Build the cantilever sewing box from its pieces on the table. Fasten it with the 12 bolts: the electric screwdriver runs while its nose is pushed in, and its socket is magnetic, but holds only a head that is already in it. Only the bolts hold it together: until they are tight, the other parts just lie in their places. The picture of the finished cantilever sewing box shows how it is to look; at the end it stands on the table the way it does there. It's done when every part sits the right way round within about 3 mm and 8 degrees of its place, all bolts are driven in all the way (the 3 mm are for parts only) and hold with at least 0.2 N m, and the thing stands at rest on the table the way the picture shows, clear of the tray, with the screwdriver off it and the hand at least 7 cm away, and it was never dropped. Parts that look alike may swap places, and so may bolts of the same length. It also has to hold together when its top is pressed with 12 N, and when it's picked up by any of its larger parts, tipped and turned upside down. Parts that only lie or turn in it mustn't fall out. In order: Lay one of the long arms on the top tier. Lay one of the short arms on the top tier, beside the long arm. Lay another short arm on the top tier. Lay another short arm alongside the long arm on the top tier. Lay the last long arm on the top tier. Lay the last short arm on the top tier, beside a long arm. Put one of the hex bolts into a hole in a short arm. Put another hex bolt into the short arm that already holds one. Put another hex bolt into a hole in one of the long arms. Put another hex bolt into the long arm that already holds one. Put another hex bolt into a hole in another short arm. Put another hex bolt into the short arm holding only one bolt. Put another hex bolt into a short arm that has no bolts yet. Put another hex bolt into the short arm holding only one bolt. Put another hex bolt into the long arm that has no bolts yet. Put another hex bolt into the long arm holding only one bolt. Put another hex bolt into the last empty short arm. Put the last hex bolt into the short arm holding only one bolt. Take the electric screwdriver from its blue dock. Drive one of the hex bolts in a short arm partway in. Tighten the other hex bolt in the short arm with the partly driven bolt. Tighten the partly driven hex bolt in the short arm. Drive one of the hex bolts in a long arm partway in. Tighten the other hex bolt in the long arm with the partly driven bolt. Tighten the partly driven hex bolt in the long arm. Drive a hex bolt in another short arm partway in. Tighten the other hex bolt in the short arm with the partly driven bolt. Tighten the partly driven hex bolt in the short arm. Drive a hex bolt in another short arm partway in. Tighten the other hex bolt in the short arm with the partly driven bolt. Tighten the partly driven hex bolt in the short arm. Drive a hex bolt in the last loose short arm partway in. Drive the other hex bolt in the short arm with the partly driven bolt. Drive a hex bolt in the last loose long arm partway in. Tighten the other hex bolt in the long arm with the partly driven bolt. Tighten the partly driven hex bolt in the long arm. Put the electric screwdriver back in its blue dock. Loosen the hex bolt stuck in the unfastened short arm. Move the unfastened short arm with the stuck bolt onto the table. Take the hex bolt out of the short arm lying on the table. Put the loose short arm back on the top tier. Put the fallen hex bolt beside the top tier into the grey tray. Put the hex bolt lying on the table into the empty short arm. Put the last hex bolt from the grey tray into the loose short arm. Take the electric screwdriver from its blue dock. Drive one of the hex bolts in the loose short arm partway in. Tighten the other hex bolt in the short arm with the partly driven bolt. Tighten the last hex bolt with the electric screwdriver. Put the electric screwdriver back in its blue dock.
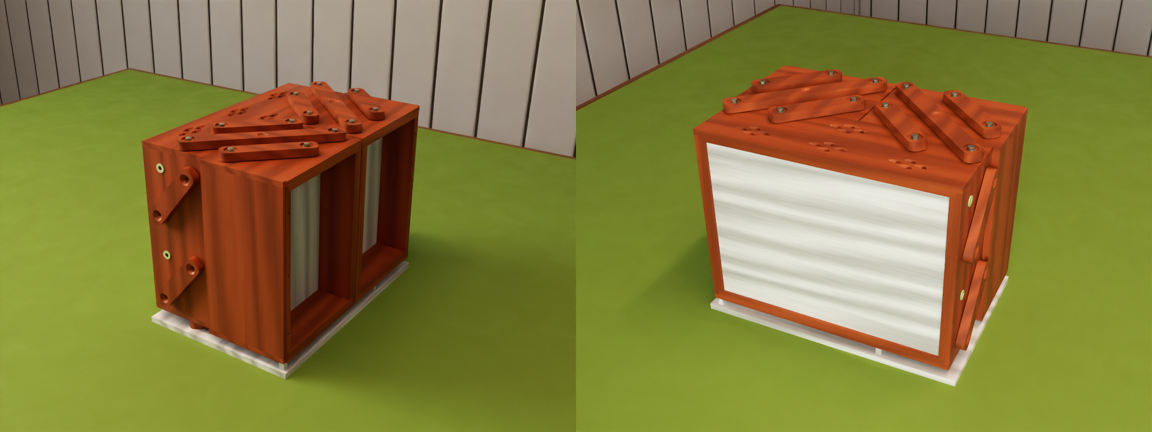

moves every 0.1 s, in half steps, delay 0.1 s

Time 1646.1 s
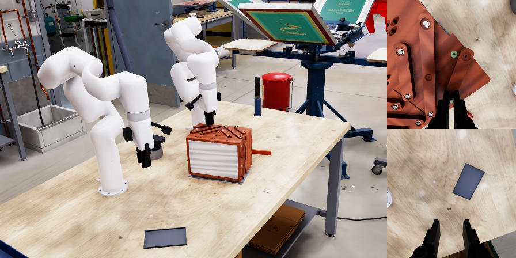C523 R446658557500600499544499410034e369591631 L504673677500600499454501589006e471591776

L500496500500460500500
L500496500500460500500
L500496500500462500500
L500498500500464500500
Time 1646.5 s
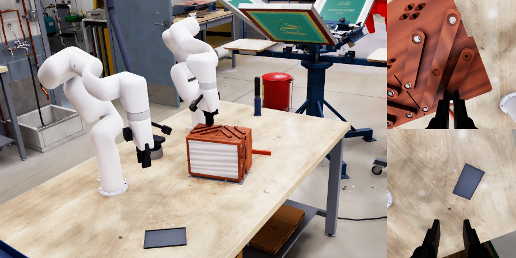C523 R446658557500600499544499410034e369591631 L504673677500600499431501572006e468591775

L500498500500470500500
L500498500500476500500
L500498500500490500500
L500498500500506500500
